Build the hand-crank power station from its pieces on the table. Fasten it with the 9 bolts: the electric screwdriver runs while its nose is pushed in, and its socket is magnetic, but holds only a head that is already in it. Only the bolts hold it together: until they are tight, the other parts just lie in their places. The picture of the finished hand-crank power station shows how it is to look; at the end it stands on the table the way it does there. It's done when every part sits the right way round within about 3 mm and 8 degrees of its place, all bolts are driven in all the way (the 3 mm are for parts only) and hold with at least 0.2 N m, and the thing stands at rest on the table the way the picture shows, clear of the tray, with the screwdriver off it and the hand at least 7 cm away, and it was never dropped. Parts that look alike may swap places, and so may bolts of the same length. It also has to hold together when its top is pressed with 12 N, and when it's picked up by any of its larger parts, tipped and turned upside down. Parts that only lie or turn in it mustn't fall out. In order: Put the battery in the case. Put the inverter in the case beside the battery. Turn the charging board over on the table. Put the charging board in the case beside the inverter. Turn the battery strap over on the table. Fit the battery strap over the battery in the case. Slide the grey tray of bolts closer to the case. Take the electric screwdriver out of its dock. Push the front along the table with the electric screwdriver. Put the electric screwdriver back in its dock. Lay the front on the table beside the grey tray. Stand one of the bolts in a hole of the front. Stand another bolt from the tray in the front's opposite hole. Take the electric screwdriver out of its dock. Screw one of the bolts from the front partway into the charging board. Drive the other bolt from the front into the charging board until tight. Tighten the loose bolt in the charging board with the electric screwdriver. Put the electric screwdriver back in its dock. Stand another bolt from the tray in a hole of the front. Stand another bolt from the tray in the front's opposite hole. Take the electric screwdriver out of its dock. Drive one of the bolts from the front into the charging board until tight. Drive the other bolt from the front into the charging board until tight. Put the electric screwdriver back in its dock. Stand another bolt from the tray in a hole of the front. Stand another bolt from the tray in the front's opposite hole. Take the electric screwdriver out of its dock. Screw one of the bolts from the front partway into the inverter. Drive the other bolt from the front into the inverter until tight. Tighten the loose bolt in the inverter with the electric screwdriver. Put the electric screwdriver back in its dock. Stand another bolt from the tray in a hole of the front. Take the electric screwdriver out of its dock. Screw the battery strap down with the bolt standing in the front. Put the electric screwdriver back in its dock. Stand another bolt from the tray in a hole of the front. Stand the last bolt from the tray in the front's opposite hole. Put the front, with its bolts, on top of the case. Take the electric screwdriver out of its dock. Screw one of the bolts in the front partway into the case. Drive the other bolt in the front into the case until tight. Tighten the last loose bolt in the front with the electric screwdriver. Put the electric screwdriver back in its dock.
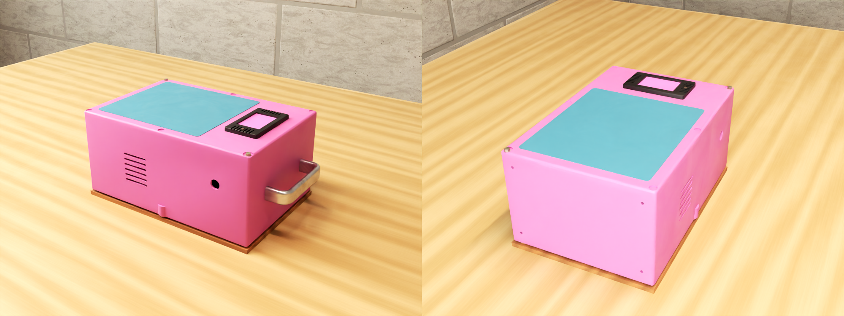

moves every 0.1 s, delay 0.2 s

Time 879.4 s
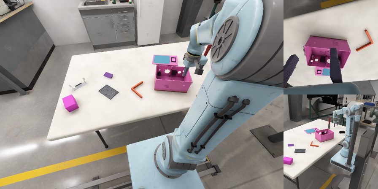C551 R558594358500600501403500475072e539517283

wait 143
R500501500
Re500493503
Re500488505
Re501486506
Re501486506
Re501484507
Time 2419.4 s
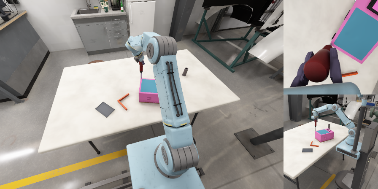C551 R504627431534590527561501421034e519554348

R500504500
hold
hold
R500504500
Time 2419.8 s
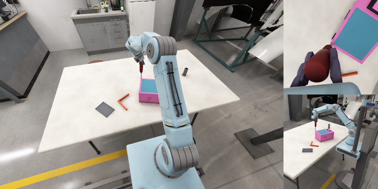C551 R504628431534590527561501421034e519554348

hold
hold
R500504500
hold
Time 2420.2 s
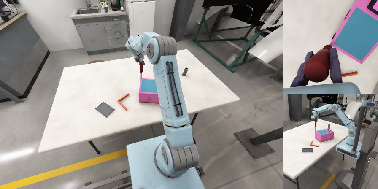C551 R504628431534590527561501421034e519554348

hold
R500504500
hold
hold
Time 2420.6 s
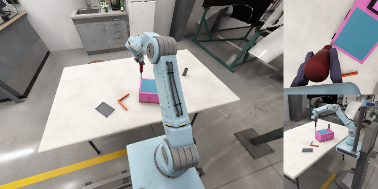C551 R504628431534590527561501421034e519554348

R500504500
hold
hold
R500504500
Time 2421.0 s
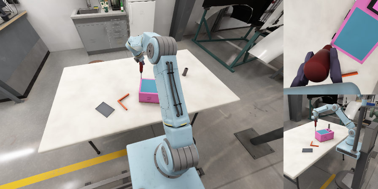C551 R504628431534590527561501421034e519554348

R500505500
hold
hold
hold
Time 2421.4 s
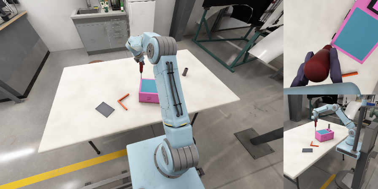C551 R504628431534590527561501421034e519554348

hold
hold
R500505499
hold
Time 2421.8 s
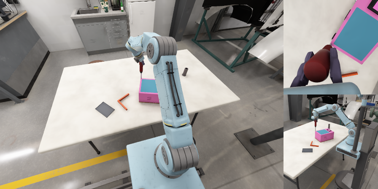C551 R504628431534590527561501421034e519554348

hold
hold
hold
hold
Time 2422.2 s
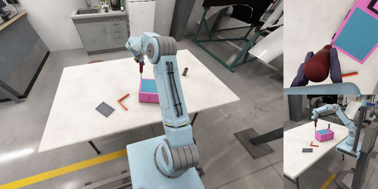C551 R504628431534590527561501421034e519554348

hold
hold
hold
hold
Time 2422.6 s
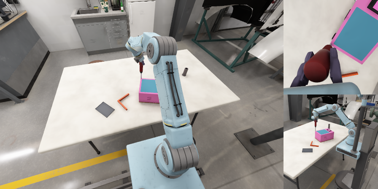C551 R504628431534590527561501421034e519554348

hold
hold
hold
hold
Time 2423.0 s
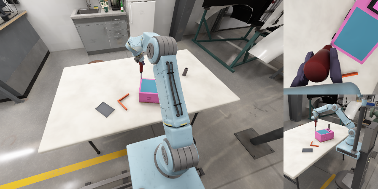C551 R504628431534590527561501421034e519554348

hold
hold
hold
hold
